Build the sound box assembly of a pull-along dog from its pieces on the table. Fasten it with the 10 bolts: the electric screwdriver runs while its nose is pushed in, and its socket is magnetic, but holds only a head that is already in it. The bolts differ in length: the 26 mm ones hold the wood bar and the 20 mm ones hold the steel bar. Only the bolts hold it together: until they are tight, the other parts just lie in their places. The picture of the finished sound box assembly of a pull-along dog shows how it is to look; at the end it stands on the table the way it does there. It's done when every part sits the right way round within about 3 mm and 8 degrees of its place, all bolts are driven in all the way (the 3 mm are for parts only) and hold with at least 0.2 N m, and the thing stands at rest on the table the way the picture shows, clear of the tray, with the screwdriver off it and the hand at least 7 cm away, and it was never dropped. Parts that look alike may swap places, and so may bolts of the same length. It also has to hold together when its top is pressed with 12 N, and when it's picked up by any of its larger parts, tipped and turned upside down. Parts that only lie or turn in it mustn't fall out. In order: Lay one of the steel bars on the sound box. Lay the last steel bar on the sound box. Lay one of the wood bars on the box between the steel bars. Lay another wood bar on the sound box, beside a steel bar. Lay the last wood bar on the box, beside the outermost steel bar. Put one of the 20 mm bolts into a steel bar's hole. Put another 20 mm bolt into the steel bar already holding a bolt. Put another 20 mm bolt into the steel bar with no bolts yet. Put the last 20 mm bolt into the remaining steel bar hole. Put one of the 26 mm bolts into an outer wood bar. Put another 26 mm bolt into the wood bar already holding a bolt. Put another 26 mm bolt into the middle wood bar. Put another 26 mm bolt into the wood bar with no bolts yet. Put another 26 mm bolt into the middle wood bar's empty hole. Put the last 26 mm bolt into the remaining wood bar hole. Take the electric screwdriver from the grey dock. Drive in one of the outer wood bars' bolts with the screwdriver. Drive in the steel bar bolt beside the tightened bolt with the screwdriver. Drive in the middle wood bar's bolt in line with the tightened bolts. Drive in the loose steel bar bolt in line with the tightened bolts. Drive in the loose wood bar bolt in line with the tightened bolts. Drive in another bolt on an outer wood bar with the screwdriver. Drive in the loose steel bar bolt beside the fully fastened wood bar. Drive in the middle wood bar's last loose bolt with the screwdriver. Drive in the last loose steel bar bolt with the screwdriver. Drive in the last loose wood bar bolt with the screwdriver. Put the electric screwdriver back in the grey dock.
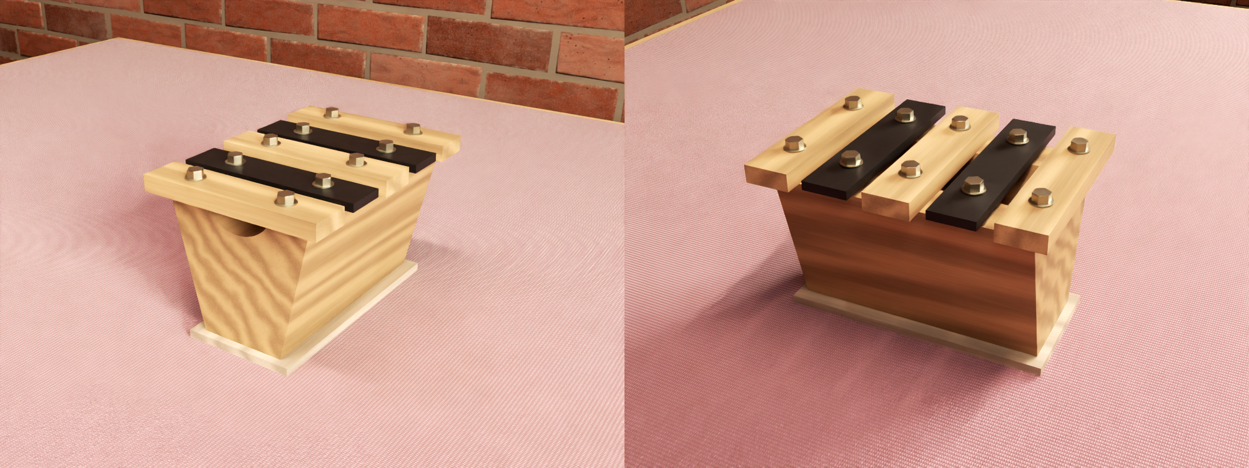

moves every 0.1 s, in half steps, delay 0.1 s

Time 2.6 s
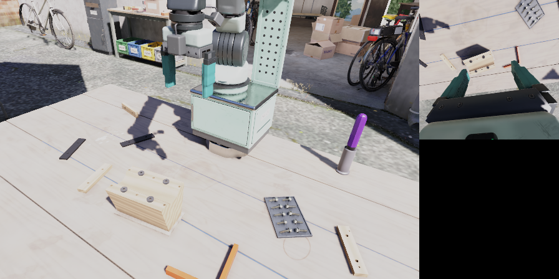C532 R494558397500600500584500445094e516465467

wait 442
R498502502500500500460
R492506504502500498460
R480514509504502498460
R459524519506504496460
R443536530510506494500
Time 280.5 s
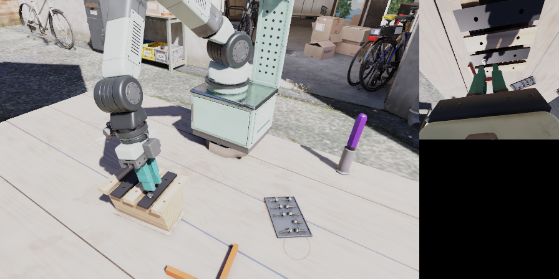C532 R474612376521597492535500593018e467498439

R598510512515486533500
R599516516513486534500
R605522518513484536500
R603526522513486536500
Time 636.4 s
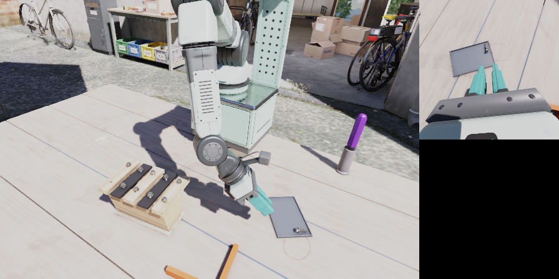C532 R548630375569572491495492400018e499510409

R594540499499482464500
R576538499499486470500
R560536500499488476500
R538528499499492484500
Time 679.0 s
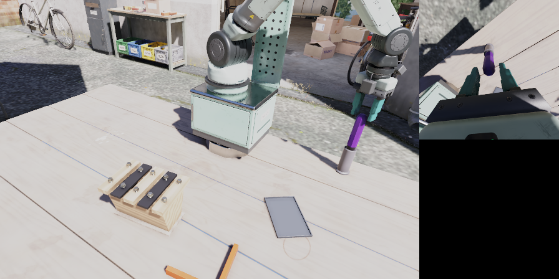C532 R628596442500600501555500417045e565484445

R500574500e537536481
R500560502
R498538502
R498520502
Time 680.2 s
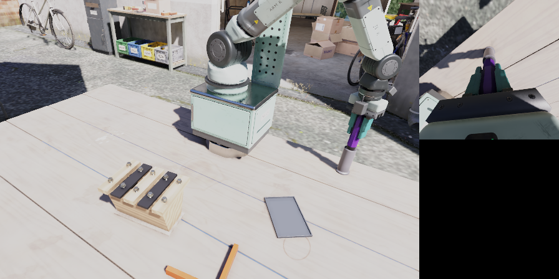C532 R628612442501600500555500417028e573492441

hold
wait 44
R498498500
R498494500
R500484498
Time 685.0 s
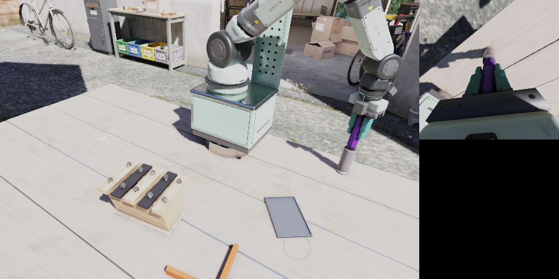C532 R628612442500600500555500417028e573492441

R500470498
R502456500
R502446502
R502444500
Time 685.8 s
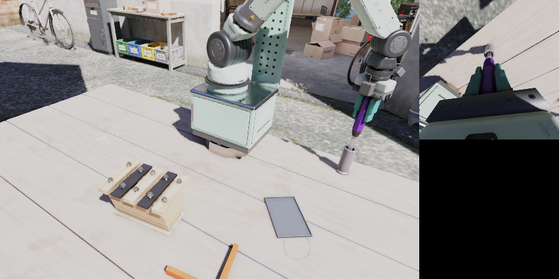C532 R627595442500600500555500417028e565484445

R498444496500502500500
R491448486500506500500e468482501
R479456469500510500500
R464468453500516500500
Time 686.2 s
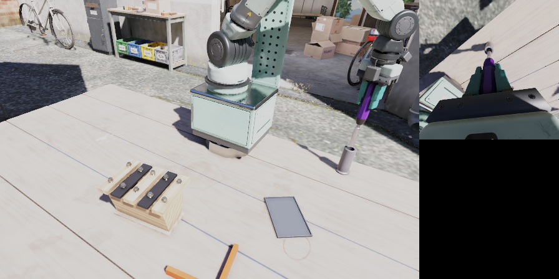C532 R627584441500600500554500416028e559480447

R450476438500522500500
R439482426500528500500
R433486422500528500500
R429488425500528500500
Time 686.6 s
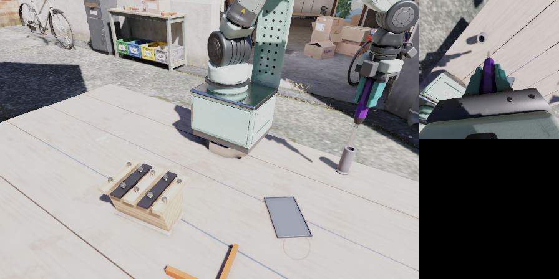C532 R617579429500600500541500409028e550476447

R425488429500528500500
R420488433500530500500
R420488435500530500500
R416490435500530502500e460492501
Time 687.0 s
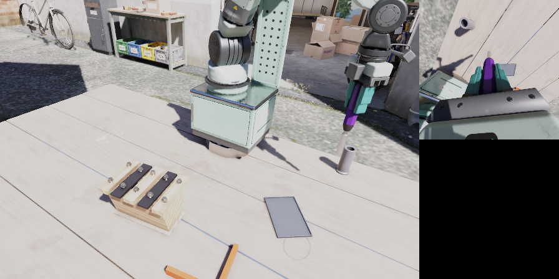C532 R601576414501600500521500402028e541473447

R414492441500528502500
R412494445498530500500
R410494449498530500500
R404494450500530502500
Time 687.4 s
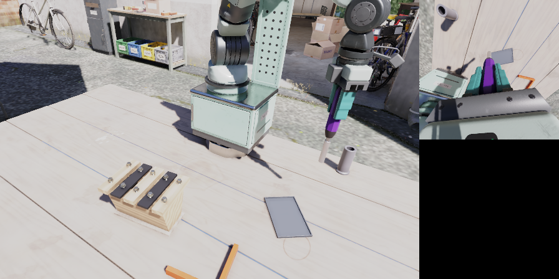C532 R583575402501600500500500400028e533471448

R402494454500528502500
R401494458500528500500
R399492460500530500500
R397494462500530500500
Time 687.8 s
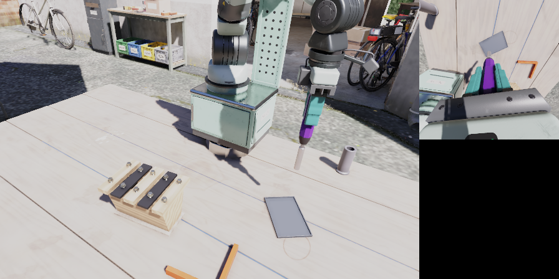C532 R563574393500600500479500402028e527470450

R397496466500530502500
R401496474500530500500
R397494478500530500500
R397496484500530500500
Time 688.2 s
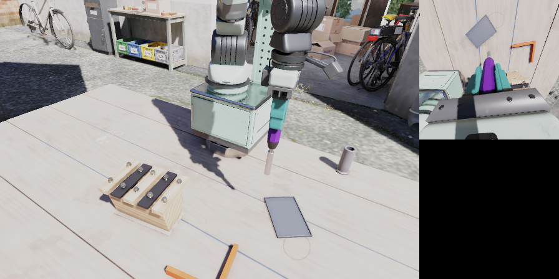C532 R542573386500600500458500409028e521470451

R394498488500532502500
R394500494500530502500
R398498498500530500500
R396498502500530500500e468500507
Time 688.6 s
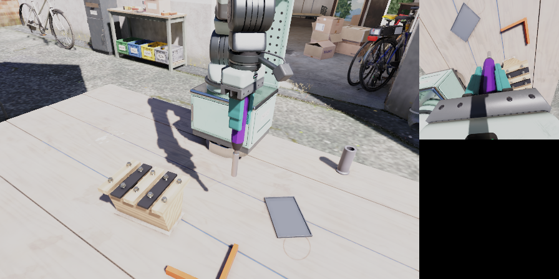C532 R520573384500600500439500421028e516469452

R392498506500532500500
R396502508500530502500
R414506509500526502500
R430514509500520502500
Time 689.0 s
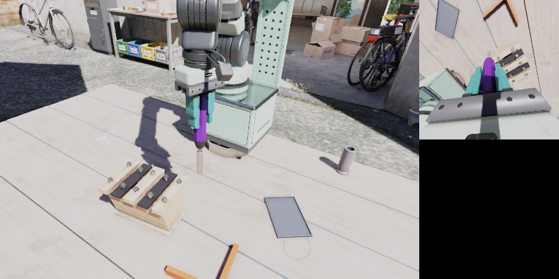C532 R498573386500600500423500436028e510470453

R454520506500514500500
R474520503500508500500
R490514502
R498508500
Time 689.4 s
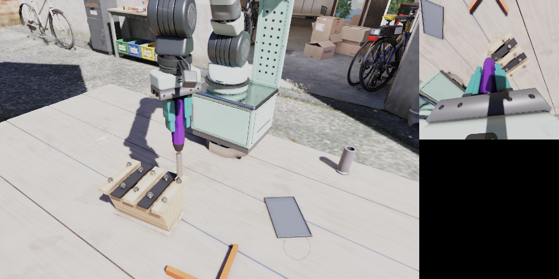C532 R488577387500600500417500445028e506471451

hold
hold
hold
hold
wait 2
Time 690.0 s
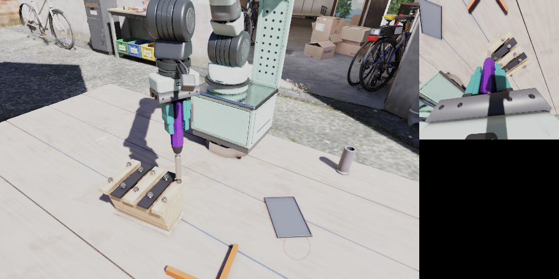C532 R487578387500600500417500445028e506472450

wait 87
R502502500
R502506500
R502508500
R500506500
R500506498
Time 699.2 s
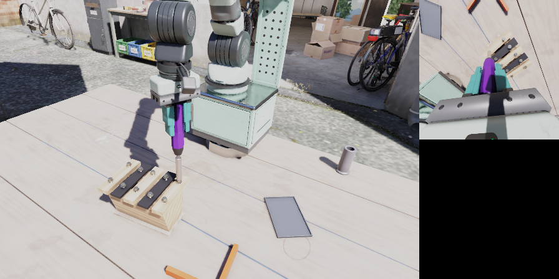C532 R488580387500600500417500445028e506472450

R500504498
R500504500
R500506502
hold
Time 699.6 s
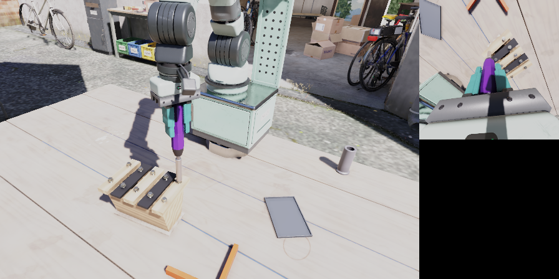C532 R488580387500600500417500445028e505472449

R500506500
hold
hold
R500506502
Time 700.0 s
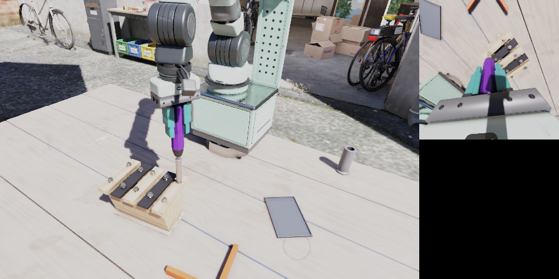C532 R488581387500600500417500445028e505472449

R500508502
hold
hold
R500504498
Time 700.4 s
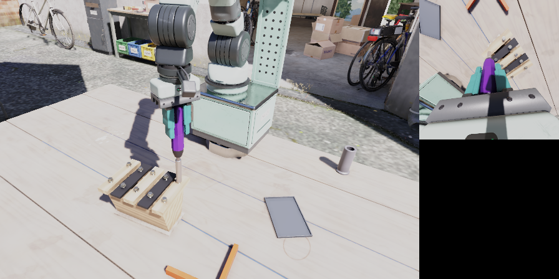C532 R488581387500600500417500445028e505472449

hold
R500504500
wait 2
R500504502
hold
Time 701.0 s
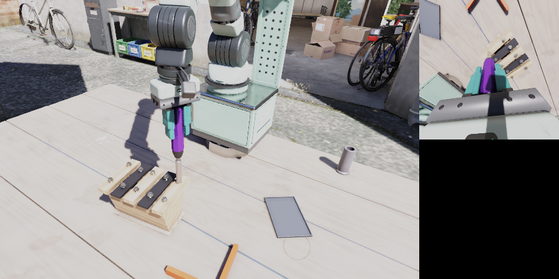C532 R488582387500600500417500445028e505473448

hold
R500504500
R500506500
hold
R500508500
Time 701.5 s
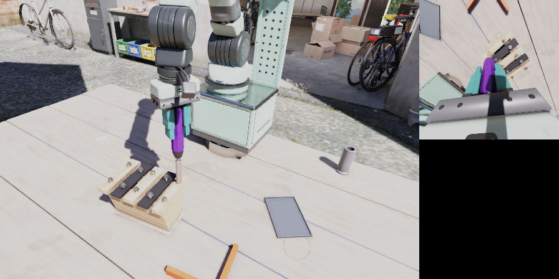C532 R488582387500600500417500445028e505473448

hold
hold
hold
R500506500
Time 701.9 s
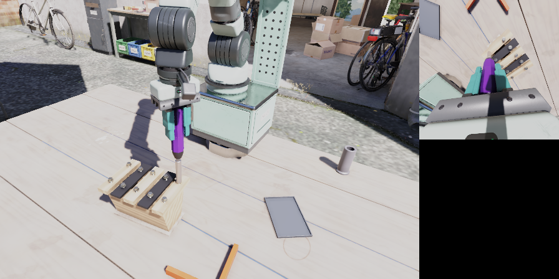C532 R487582387500600500417500445028e505473448

hold
R500508500
hold
hold
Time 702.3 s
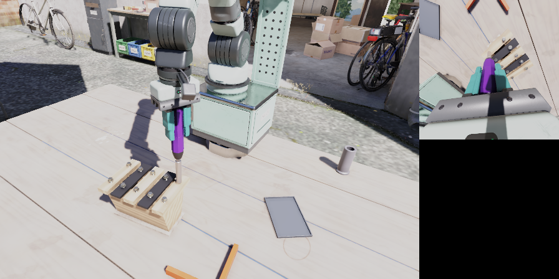C532 R487583387500600500417500445028e505473448

R500506500
hold
R500508500
hold
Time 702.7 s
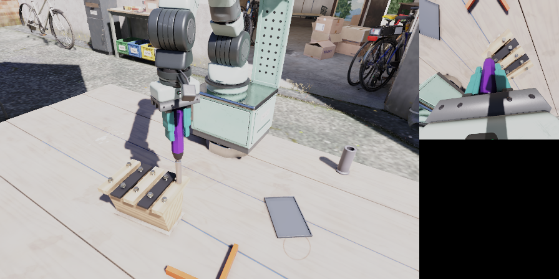C532 R487583387500600500417500445028e505473448

hold
hold
R500506500
R500508500
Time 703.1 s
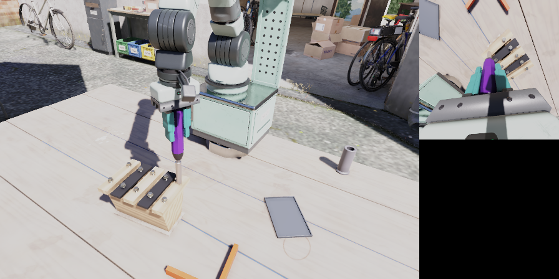C532 R487583387500600500417500445028e505473448

hold
hold
R500506500
R500508500
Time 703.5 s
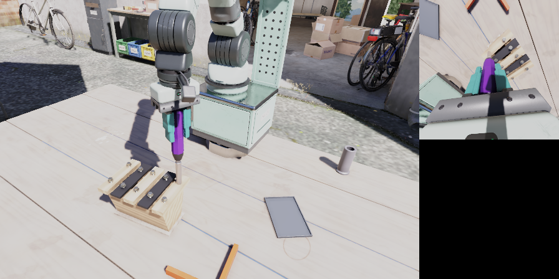C532 R487584387500600500417500445028e505473447

hold
R502508500
hold
R500508500
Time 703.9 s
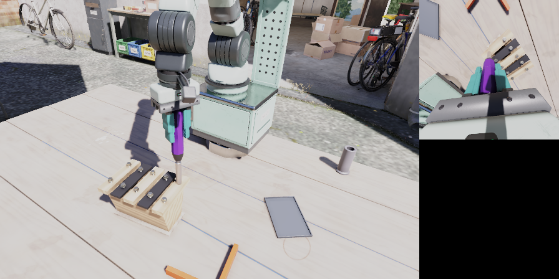C532 R487584387500600500417500445028e504473447

hold
hold
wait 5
R500506500
R500502500
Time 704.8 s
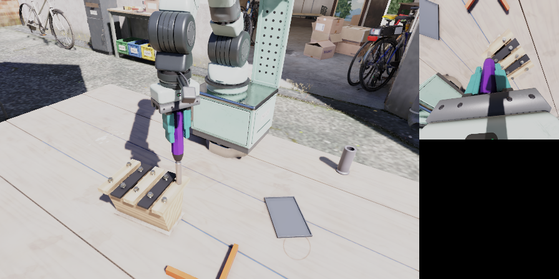C532 R487584387500600500417500445028e504473447

R502498500
R502492500
R502486500
R500480502
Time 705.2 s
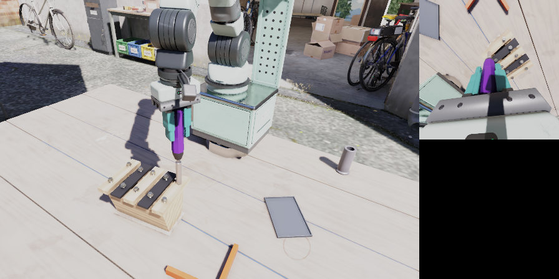C532 R488583387499600500417499445028e505473448

R496474502
R486480505
R472488511
R459494519
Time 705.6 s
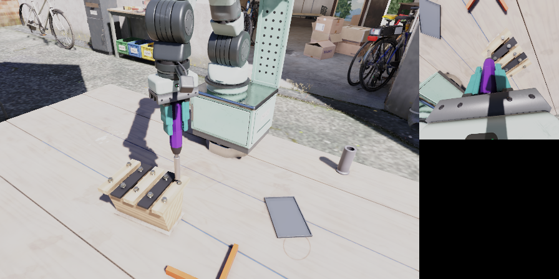C532 R486579388500600500417500445028e505472450

R457498520
R467502515
R482504507
R494502504
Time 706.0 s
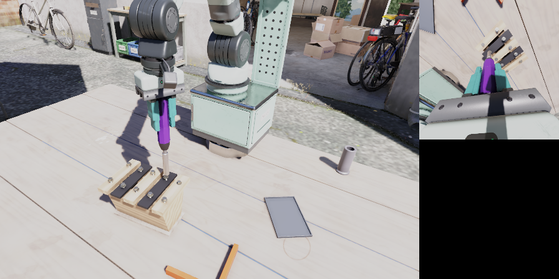C532 R478579391500600500417500445028e503471452

hold
hold
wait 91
R500500500
R500502498
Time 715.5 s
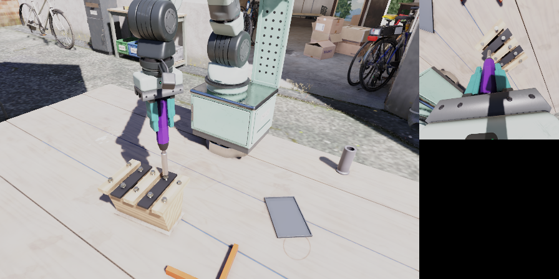C532 R478580392500600500417500445028e503472452

R500504498
R500504498
R500504498
hold
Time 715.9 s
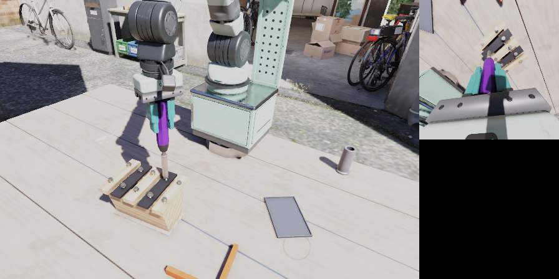C532 R478581391500600500417500445028e503472451

R500502500
R498502500
hold
hold
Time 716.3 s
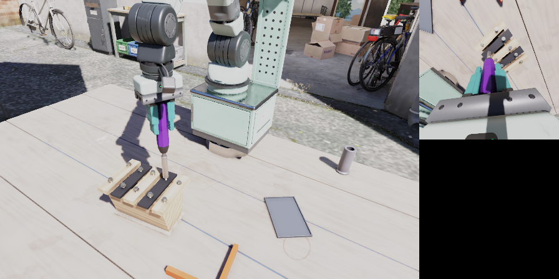C532 R478581391500600500417500445028e502472451

R500500500
hold
hold
R500500500
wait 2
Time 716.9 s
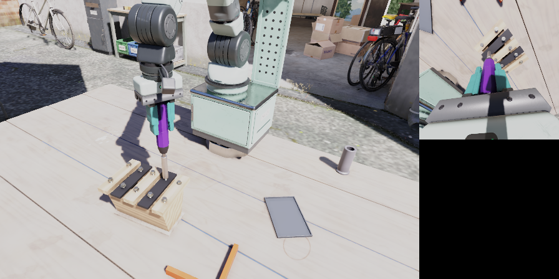C532 R478582391500600500417500445028e502472450

hold
hold
R500500500
hold
R500502500
hold
hold
R500504500
hold
R500506500
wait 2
R500506500
hold
